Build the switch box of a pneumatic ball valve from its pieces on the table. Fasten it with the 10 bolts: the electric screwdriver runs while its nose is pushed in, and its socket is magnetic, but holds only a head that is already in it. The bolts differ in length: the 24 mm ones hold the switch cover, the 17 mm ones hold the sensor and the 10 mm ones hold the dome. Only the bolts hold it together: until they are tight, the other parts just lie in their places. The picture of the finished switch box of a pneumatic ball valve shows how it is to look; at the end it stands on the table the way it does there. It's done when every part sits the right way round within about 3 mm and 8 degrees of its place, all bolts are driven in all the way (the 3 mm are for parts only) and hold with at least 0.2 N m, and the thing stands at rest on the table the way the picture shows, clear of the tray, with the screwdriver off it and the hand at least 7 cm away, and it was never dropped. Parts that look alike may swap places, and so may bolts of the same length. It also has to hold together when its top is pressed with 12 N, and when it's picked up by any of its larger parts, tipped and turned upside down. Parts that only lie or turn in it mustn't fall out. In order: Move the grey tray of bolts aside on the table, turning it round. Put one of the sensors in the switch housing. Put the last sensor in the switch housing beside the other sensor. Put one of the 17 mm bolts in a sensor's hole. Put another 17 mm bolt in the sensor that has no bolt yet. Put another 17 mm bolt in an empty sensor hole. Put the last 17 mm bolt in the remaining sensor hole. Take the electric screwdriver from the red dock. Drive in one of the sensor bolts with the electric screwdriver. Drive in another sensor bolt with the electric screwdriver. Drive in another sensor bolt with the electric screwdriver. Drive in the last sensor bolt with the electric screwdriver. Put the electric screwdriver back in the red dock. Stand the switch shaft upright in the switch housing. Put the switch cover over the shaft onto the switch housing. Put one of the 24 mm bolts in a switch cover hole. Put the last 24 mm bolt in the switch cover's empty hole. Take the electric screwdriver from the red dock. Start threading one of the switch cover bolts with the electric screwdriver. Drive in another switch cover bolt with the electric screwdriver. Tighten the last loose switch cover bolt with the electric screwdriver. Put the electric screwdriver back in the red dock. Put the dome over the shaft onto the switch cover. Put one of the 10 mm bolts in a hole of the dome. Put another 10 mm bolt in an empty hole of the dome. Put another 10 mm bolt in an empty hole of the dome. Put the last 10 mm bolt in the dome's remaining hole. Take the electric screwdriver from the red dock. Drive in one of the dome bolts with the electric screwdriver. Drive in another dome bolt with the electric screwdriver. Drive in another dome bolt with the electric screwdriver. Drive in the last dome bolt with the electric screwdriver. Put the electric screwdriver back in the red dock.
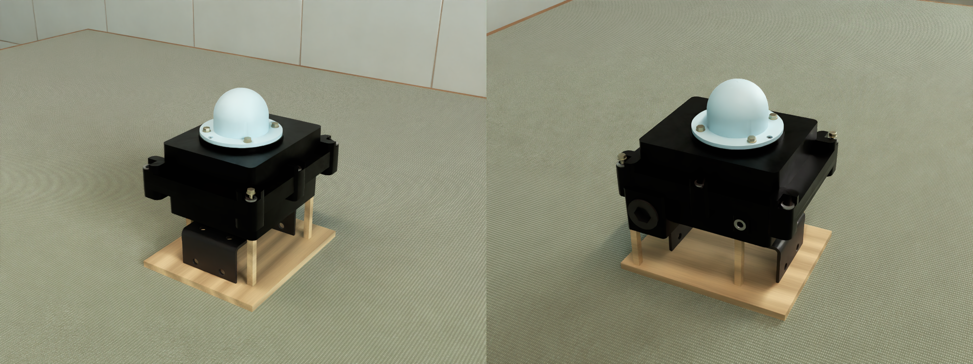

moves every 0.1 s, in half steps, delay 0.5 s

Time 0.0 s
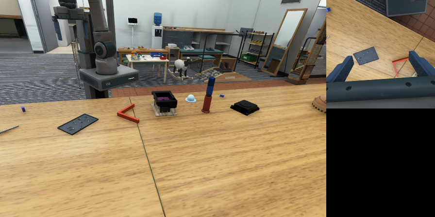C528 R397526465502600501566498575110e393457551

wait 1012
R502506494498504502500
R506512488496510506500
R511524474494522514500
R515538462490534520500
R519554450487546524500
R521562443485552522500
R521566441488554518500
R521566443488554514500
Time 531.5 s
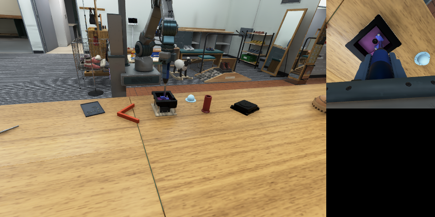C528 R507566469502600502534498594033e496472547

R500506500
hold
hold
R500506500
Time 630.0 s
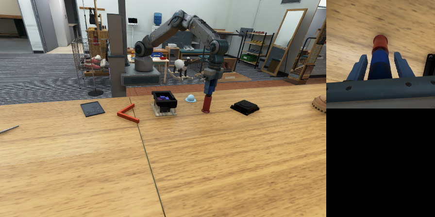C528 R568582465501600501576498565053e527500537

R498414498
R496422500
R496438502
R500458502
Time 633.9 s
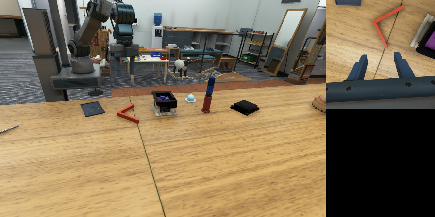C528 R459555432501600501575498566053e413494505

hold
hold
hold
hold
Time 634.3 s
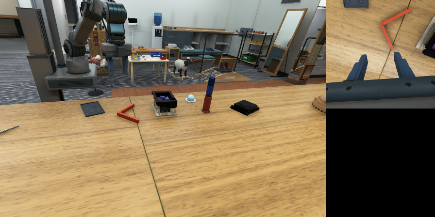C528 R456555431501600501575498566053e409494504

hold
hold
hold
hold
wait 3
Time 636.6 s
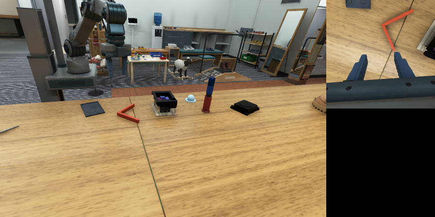C528 R452556429498600501571501571053e409494503

R413520472498458520500
R413520472498458520500
R411522472498460520503
R411522474498458520500
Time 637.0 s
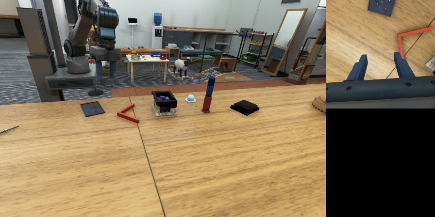C528 R435561424487599498549508587053e405491503

R411524474498458518493
R409524474498458518500
R409526472498460520490
R411526470498460520500
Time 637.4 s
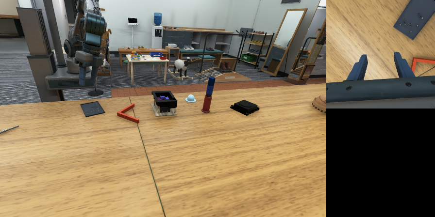C528 R419565419476597492524514596056e402488503

R409528470498458520497
R409526472498458518500
R409528474498458518497
R411532472498458518500
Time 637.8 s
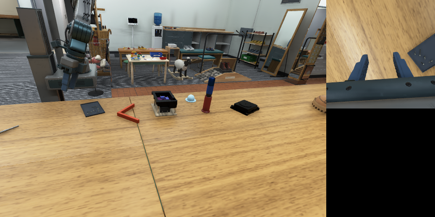C528 R401570414468593482493517598046e397485503

R411536472498458520500
R413538474496460520500
R415540476498460518497
R415540474498460518500
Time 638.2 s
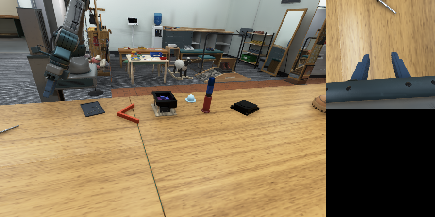C528 R382575408463588470462515591040e392483501

R415542472498460518500
R419548474498462516500
R427554476498466514500
R438552481498472512500
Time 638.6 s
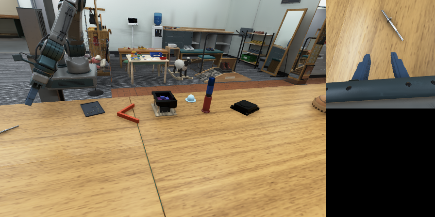C528 R364583402462582458436509576037e388484497

R456544487498478510500
R470530489498486508500
R482516494498492504500
R494506496500496502500
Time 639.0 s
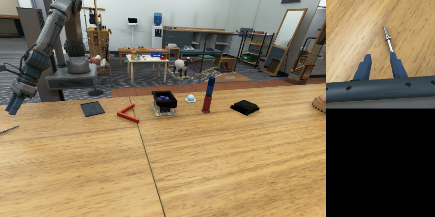C528 R346594396466577446416501554037e385489490

hold
hold
hold
hold
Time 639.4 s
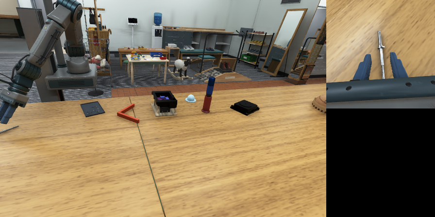C528 R340600394468575442411497546037e388496485

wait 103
R500500500500500500503
R500502500
R500506500500500500489
R500514498
R500522494500500500484
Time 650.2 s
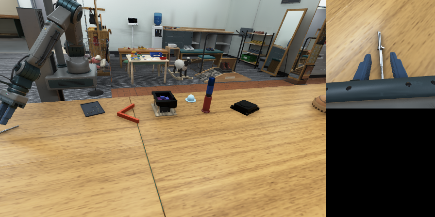C528 R340600394468575442411497546037e388496484

R498528492
R498530492
R498526494
R498520496
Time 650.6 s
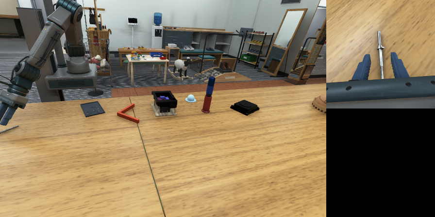C528 R340602394468575442411497546023e388498484

R496514496
R496510498500500500503
hold
R500500500500500500496
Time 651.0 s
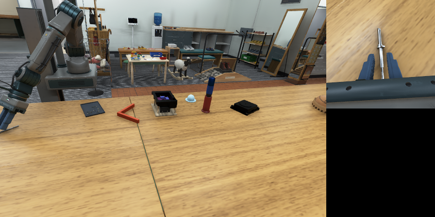C528 R340607392468575443411497546024e390503481

hold
hold
R500500500
hold
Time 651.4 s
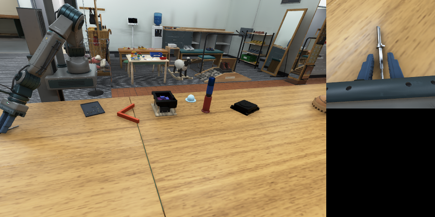C528 R339609392468575442411497546027e390505480

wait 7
R500502500
R500504500
R500506500
R500506500
R500506500
R500506500
hold
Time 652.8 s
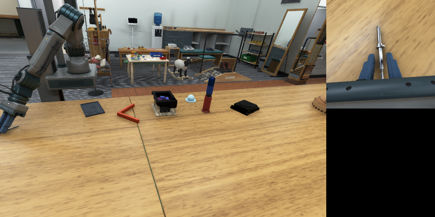C528 R339609392468575443411497546023e390505479

R500500500
hold
hold
hold
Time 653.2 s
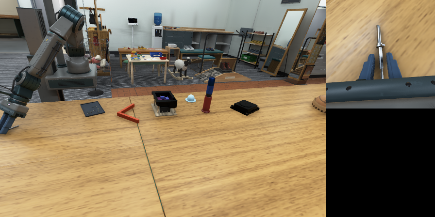C528 R339610392468575442411497546023e391506479

hold
hold
hold
hold
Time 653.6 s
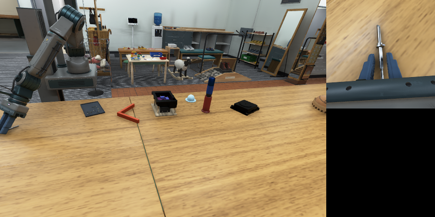C528 R339610392468575442411497546023e391506479

hold
hold
hold
hold
R500500500500500500477
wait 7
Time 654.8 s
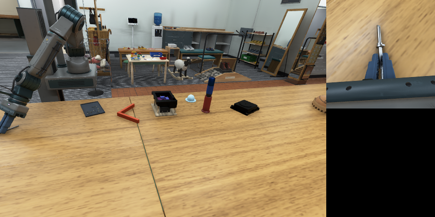C528 R339610392468575442411497546007e391506479

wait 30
R500498500
R500492500
R500482500
R502470502
R502456502
R500442500
R498426498
R500414498
R500416500
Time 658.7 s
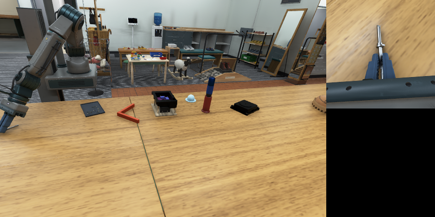C528 R339608392468575442411497546007e389503480

R500426502
R500446502
R500462500
R500480498
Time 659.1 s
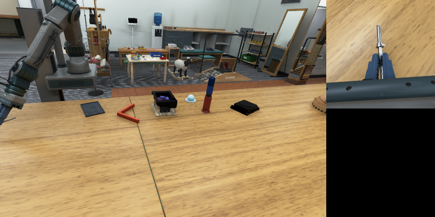C528 R339595391468575442411497546007e381491486

hold
hold
hold
hold
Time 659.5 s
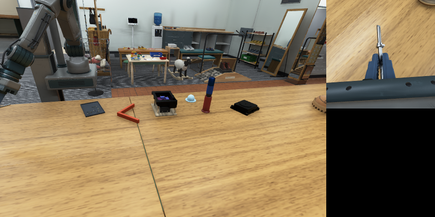C528 R339581392468575442411497546007e373482492

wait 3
B502500500
B507500500
B514500500
B521500499
B528500499
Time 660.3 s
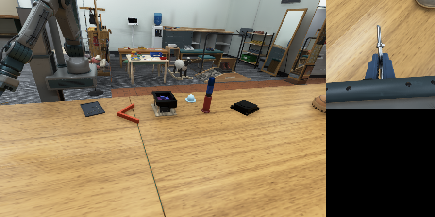C528 R339580391468575442411497546007e372482492

R500498500 B535500499
B541500499
R500498500 B547500499
B552500499
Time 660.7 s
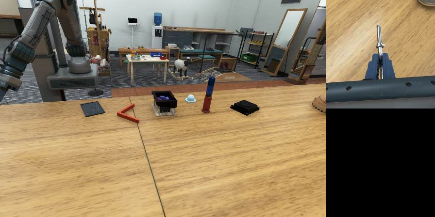C528 R344580393468575443411497546007e377482493

R500500502 B557500498
R500500502 B562500498
B566500498
B569500498
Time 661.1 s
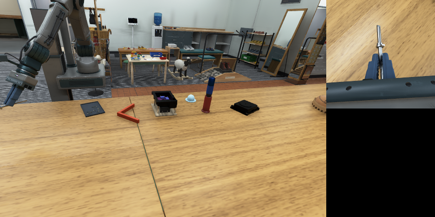C528 R361580398468575443411497546007e392482498

B572500498
B575500498
R500498500 B577500498
B578500498
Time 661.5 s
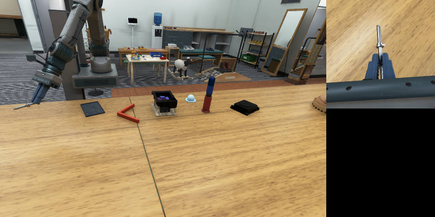C528 R381580405467575443411497546007e415482505

B578500498
R500500500 B578500498
B578500498
B577500498
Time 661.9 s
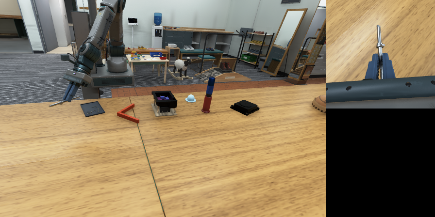C528 R413580415467575443412497547007e443482514

B574499498
B571499498
B568500498
R502500500 B565500500
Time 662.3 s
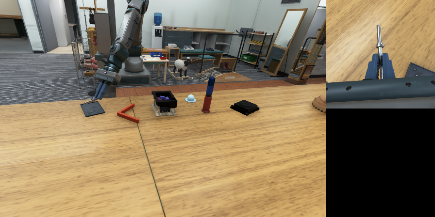C528 R439580423467575443412497547007e473482523

R506500500 B560500500
R500500500 B555500499
B550500499
B545500499
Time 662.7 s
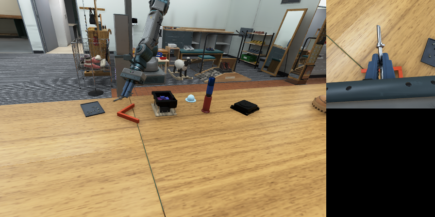C528 R469580433466575443412497548007e501482531

B539500499
B532500499
B525500499
B519500499
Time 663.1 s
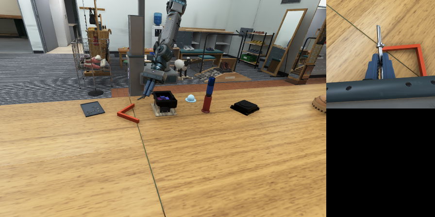C528 R490580439466575443412497548007e524482538

B512500500
R502498500
hold
hold
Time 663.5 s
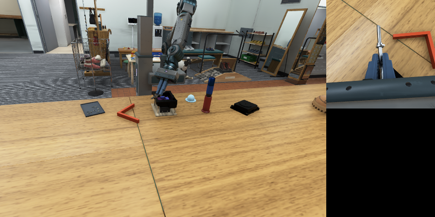C528 R502580442466575443412497548007e537482542

hold
hold
hold
hold
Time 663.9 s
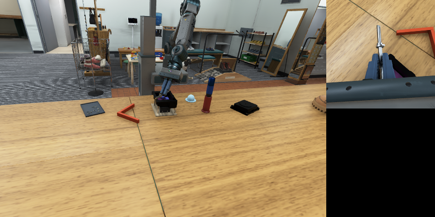C528 R504580443466575443412497548007e540482543

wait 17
R500498502498506496500
R502494506496512492500
R506490510490524484500
R508486516487532478500
R508486518485542472500
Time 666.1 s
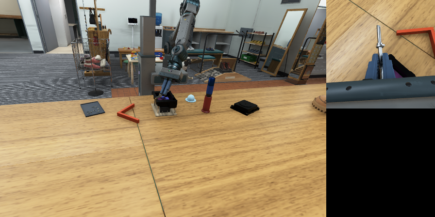C528 R504580443466575443413497548007e540482543

R506484520483548468500
R507486522479552465500
R505488524477554465500
R505490522477552467500
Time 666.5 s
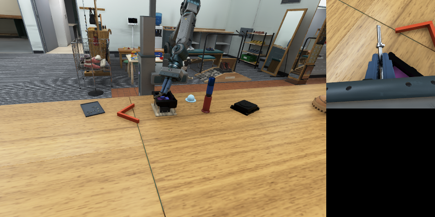C528 R505578446465576444423511563007e542481545

R506492520479552467500
R508492520477552467500
R508492520475552467500
R508492520473550467500
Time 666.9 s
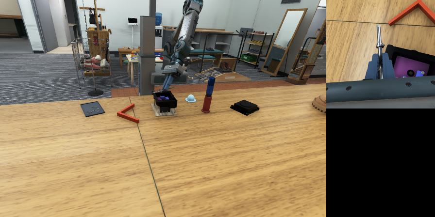C528 R507576450464576446452535580007e547479548

R505492522473550467500
R505492522473550469500
R507494522473550469500
R509494522471548469500
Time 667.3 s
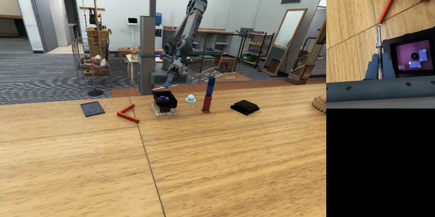C528 R508575454462576447493555583007e554479552

R507494522471548467500
R507494522469548467500
R505494522469548467500
R507494522469548467500
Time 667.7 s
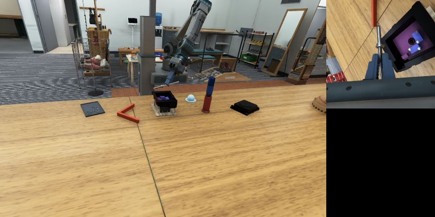C528 R510574459460574446534567566007e561480556

R505494522469546467500
R507496522467546467500
R507496522467546467500
R507494522465544467500
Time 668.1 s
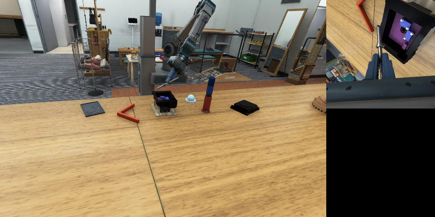C528 R512572464458571443571565529007e569482560

R505494522465544467500
R505494522465542467500
R508496520465542467500
R508496520467538469500
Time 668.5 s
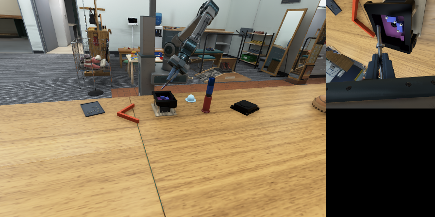C528 R514571468456568441587547489007e575484565

R508496516473532473500
R506498514480522480500
R502498508486514488500
R502498504494506494500
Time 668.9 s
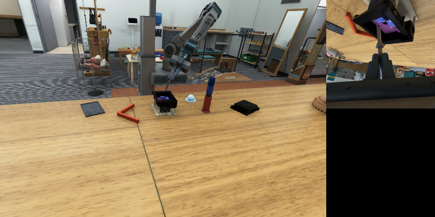C528 R516570471453564439587523457007e581486569

R502500502498502498500
R500500500
hold
hold
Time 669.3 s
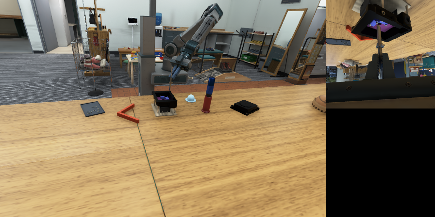C528 R517570474452561437580501440007e584487572

hold
hold
hold
hold
hold
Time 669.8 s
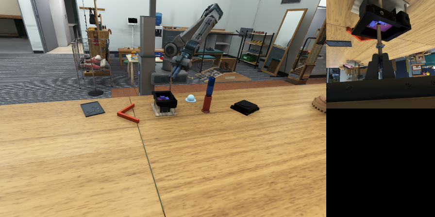C528 R517570474452561437580501440007e584487573

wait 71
R498500498
R494500494
R488500486500502500500
R483502478
R477506469500502500500
R471510467500502500500
R473514467
R479520473
R484524480
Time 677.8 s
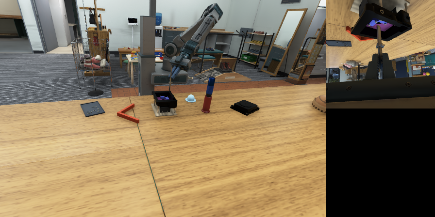C528 R515570471451561438579501439007e583488569

R490528488
R494526494
R498524498
R500518500
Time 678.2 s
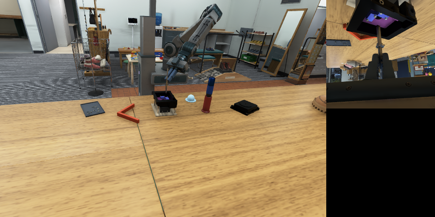C528 R510572465451561438579501438007e578489561

R500510500
R500504502
R500502502
hold
